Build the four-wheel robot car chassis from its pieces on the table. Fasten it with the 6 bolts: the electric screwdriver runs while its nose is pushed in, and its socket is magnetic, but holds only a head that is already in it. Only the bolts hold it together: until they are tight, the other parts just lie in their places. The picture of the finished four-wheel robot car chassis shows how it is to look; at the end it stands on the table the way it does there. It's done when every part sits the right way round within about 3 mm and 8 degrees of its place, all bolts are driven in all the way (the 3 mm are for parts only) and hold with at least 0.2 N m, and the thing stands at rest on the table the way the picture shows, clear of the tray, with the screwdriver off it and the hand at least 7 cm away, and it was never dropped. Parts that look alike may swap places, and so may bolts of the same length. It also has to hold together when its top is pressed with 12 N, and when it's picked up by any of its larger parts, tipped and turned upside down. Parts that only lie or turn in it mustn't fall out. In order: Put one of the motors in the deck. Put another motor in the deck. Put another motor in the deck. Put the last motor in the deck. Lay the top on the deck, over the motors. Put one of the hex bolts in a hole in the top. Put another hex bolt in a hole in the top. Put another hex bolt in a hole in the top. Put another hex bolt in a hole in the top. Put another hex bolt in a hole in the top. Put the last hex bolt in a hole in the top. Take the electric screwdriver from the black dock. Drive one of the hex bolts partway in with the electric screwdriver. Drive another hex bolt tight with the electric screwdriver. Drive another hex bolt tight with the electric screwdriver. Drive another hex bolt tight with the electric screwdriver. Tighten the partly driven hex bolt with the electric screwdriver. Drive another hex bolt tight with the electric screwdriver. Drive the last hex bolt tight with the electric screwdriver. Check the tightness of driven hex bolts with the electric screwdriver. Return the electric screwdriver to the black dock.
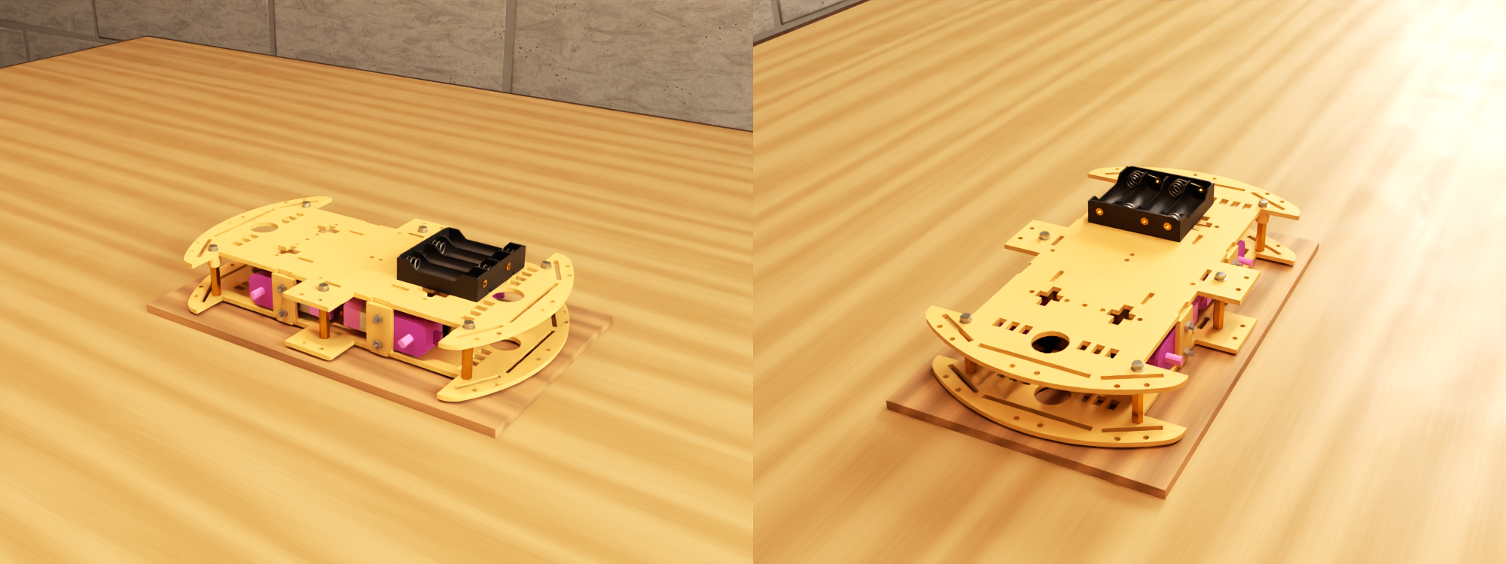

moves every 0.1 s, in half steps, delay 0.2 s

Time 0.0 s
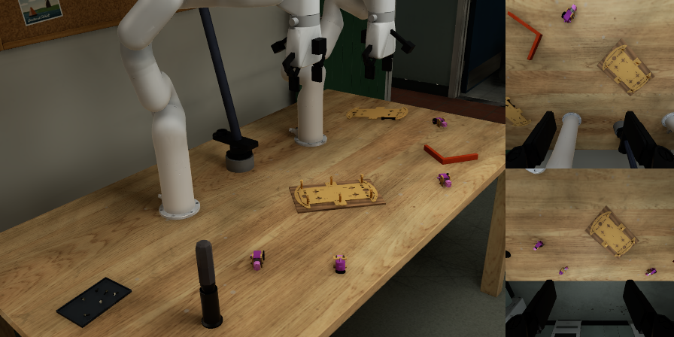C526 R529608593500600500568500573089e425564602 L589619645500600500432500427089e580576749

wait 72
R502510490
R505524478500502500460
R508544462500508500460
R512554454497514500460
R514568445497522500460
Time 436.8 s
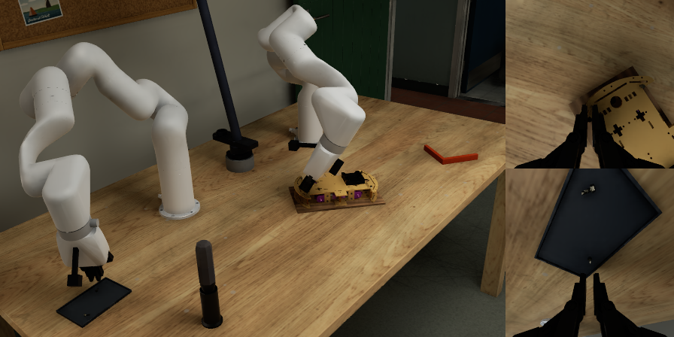C526 R393693512501597526400501501010e379587591 L529687599456587520542500591006e516591676

L500502500
L500502500
L500502500
hold
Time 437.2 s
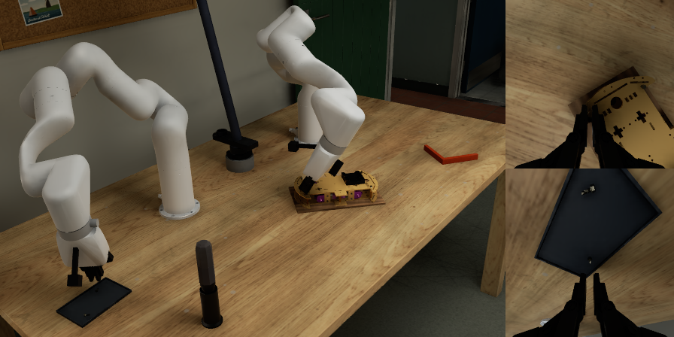C526 R393693512501597526400501501010e379587591 L528687600456587520542500591006e515591676

hold
L501502502
hold
hold
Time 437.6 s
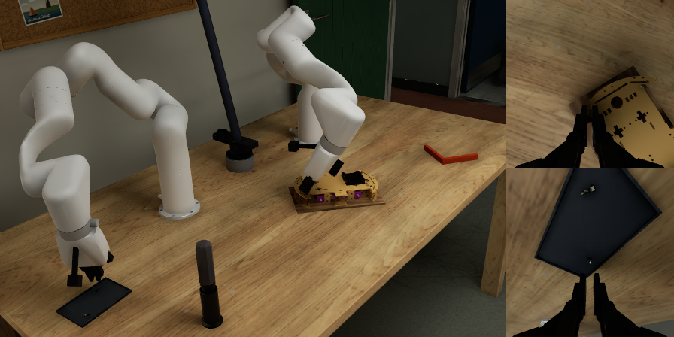C526 R393693512501597526400501501010e379587591 L528687599456587520542500591006e515591676

L501502502
hold
L500504500
hold
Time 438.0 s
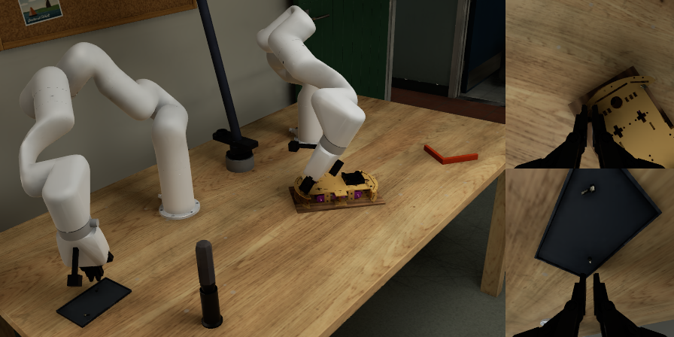C526 R393693512501597526400501501010e379587591 L528687600456587520542500591006e515591676

L500500500
hold
hold
hold
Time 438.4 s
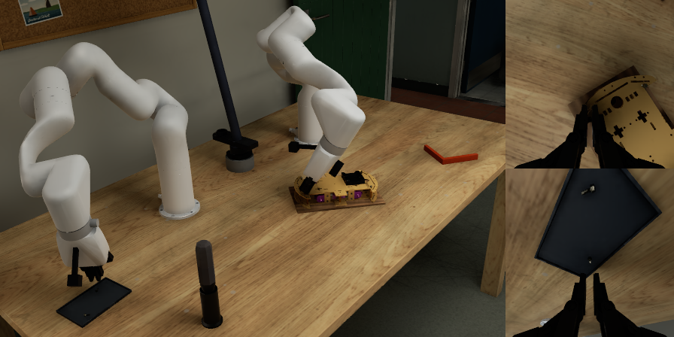C526 R393693512501597526400501501010e379587591 L528688600456587520542500591006e515591676

hold
hold
hold
hold
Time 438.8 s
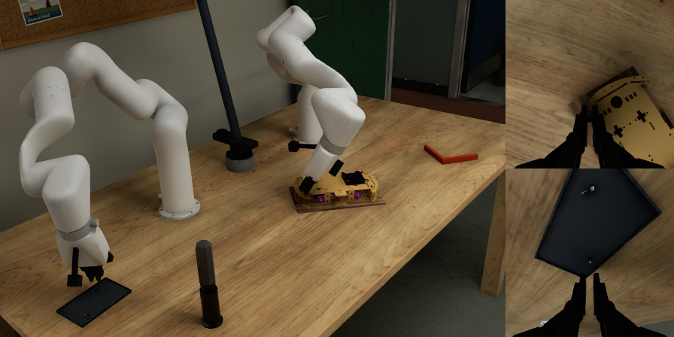C526 R393693512501597526400501501010e379587591 L528688600456587520542500591006e515591676

hold
hold
hold
hold
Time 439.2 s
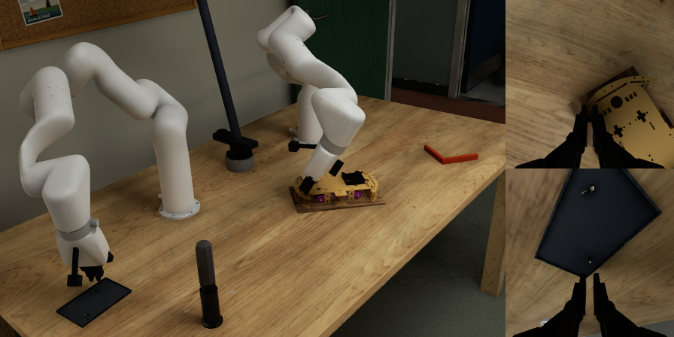C526 R393693512501597526400501501010e379587591 L528687600456587520542500591006e515591676

hold
hold
hold
hold
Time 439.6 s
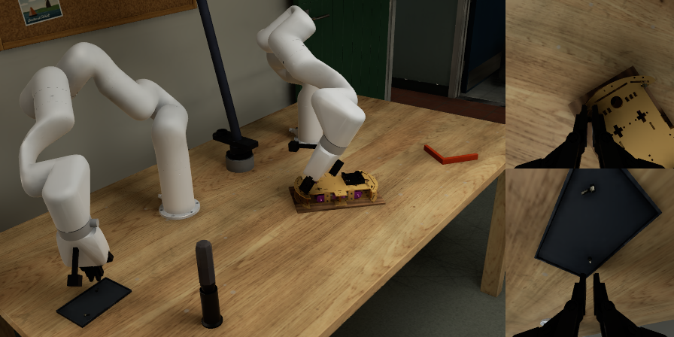C526 R393693512501597526400501501010e379587591 L528687600456587520542500591006e515591676

hold
hold
hold
hold
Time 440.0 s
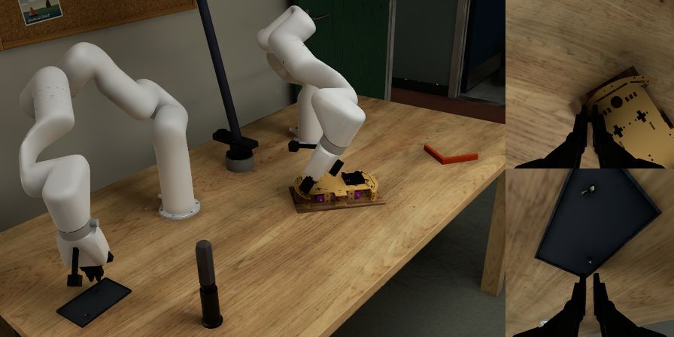C526 R393693512501597526400501501010e379587591 L528687600456587520542500591006e515591676

hold
hold
hold
hold
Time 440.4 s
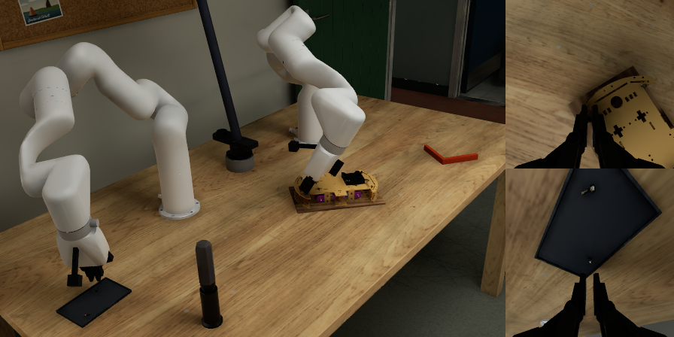C526 R393693512501597526400501501010e379587591 L528687600456587520542500591006e515591676

hold
hold
hold
hold
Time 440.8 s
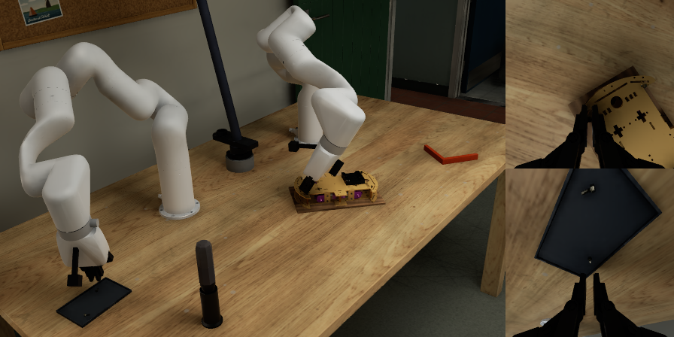C526 R393693512501597526400501501010e379587591 L528687600456587520542500591006e515591676

L498498501
hold
hold
hold
hold
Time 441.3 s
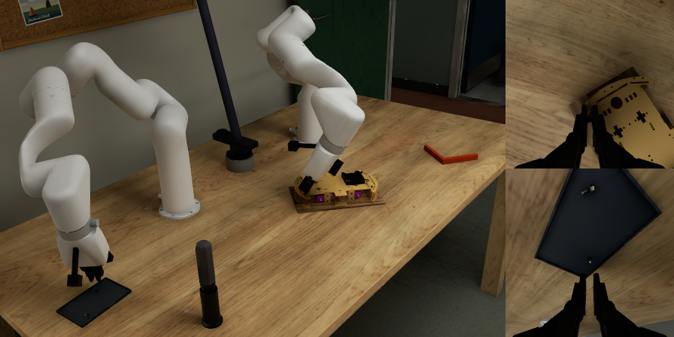C526 R393693512501597526400501501010e379587591 L528687600456587520542500591006e515591676

L498500501
hold
L500502500
hold
L500502500
hold
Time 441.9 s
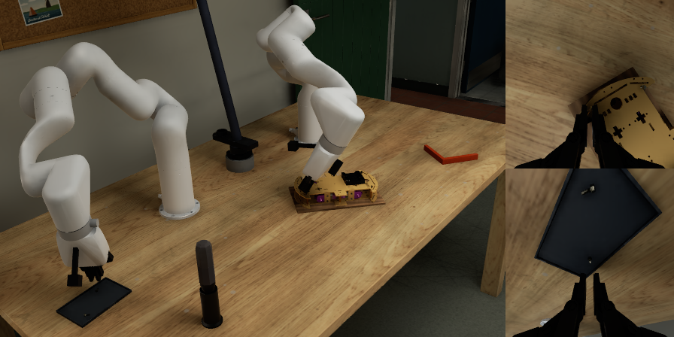C526 R393693512501597526400501501010e379587591 L528687600456587520542500591006e515591676

hold
hold
hold
hold
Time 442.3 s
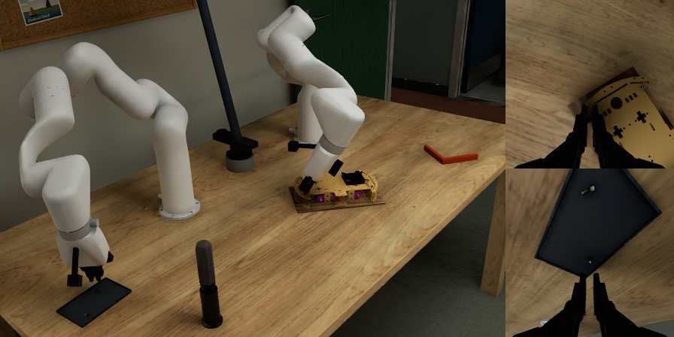C526 R393693512501597526400501501010e379587591 L528687600456587520542500591006e515591676

L502502499
L500502500
hold
hold
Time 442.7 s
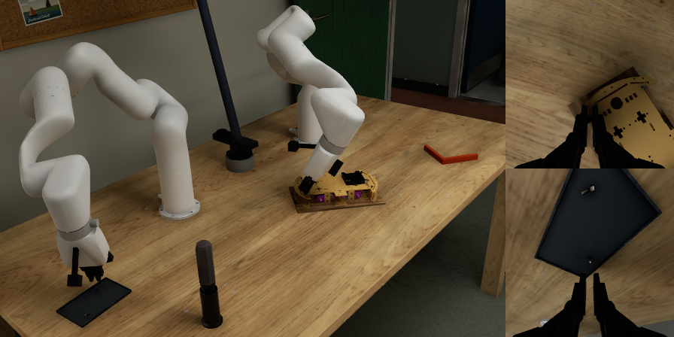C526 R393693512501597526400501501010e379587591 L528687600456587520542500591006e515591676

hold
hold
hold
L500504500
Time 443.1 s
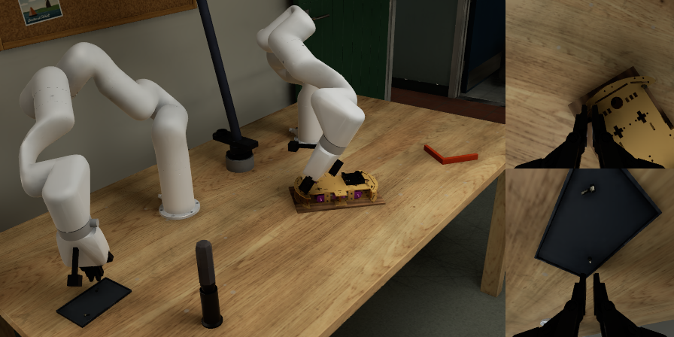C526 R393693512501597526400501501010e379587591 L528687600456587520542500591006e515591676

L499506498
L500500500
hold
hold
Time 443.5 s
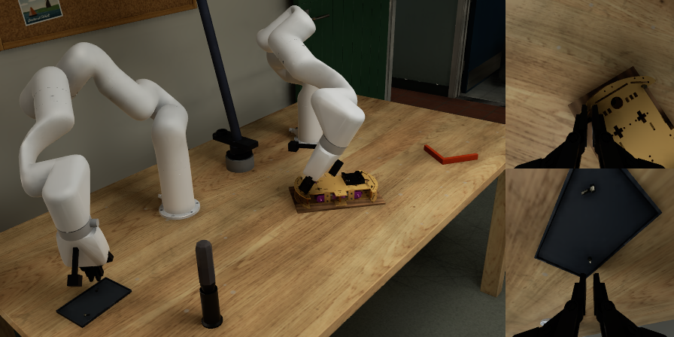C526 R393693512501597526400501501010e379587591 L528687599456587520542500591006e515591676

hold
hold
hold
hold
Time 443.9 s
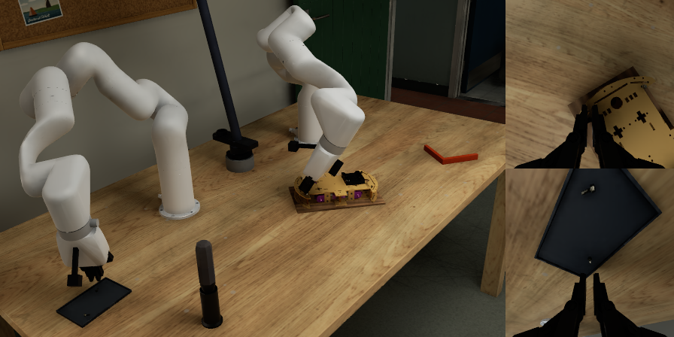C526 R393693512501597526400501501010e379587591 L528687600456587520542500591006e515591676

hold
hold
hold
hold
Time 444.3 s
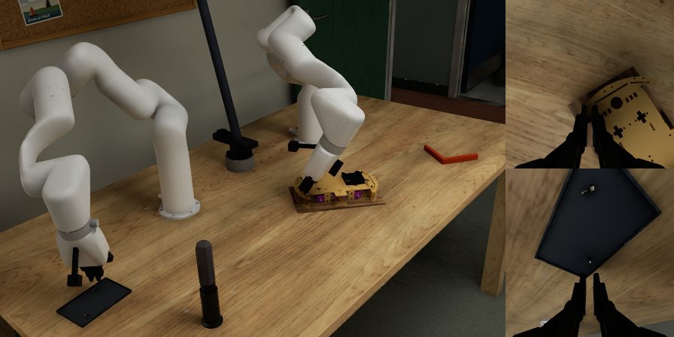C526 R393693512501597526400501501010e379587591 L528687600456587520542500591006e515591676

hold
hold
hold
hold
hold
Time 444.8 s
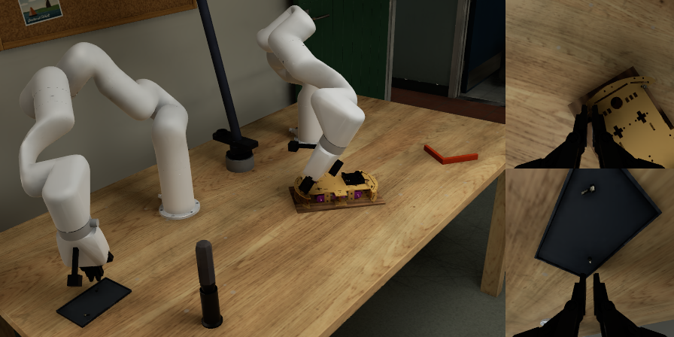C526 R393693512501597526400501501010e379587591 L528687600456587520542500591006e515591676

hold
hold
hold
hold
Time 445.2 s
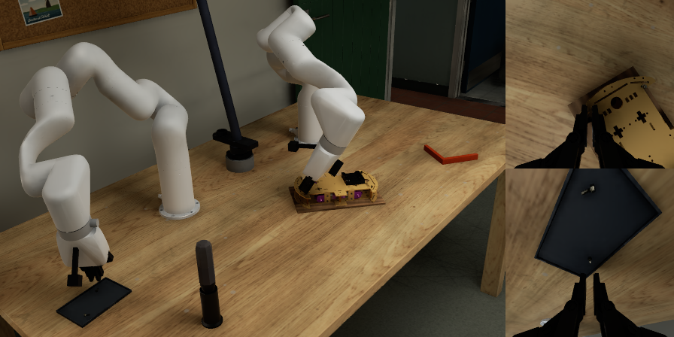C526 R393693512501597526400501501010e379587591 L528687600456587520542500591006e515591676

hold
hold
hold
hold
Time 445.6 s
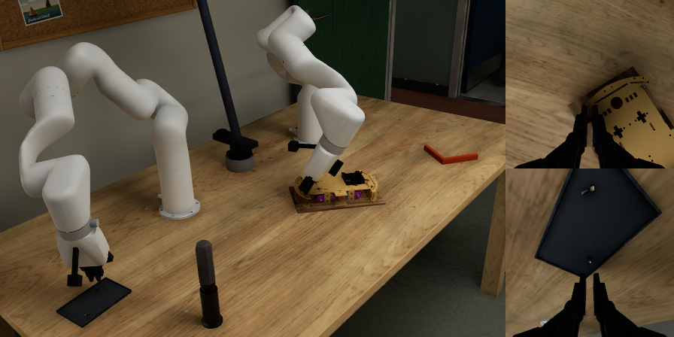C526 R393693512501597526400501501010e379587591 L528687600456587520542500591006e515591676

hold
hold
hold
hold
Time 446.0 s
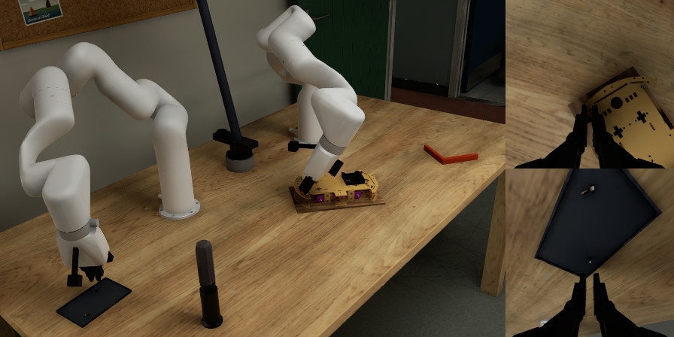C526 R393693512501597526400501501010e379587591 L528687600456587520542500591006e515591676

hold
L497498500
hold
L500498500
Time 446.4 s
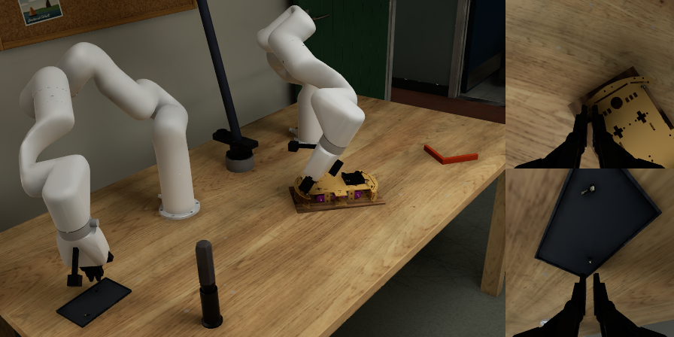C526 R393693512501597526400501501010e379587591 L528687600456587520542500591006e515591676

hold
L503500497
L502500499
hold
